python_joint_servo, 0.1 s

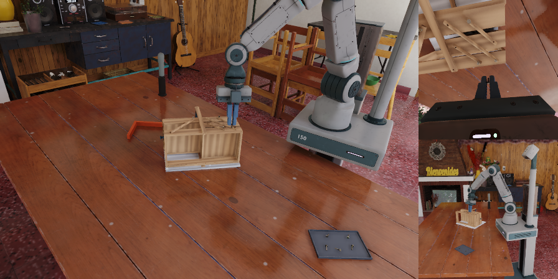R joints 22 20 -22 116 24 46 -99, 419 -257 202, 14 10 -99, -64 77 -1, 6. Torso joints 505. Base. Camera 1234 162 679, -73 -45 -52, -55 83 4
arm.servo_j([0.381, 0.346, -0.382, 2.030, 0.421, 0.801, -1.736])
arm.gripper.move(0.006)
torso.move(0.505)
base.move(0.000, 0.000, 0.000)

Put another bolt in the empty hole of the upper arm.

arm.servo_j([0.550, 0.395, -0.380, 1.956, 0.587, 0.881, -1.907])
arm.gripper.move(0.003)
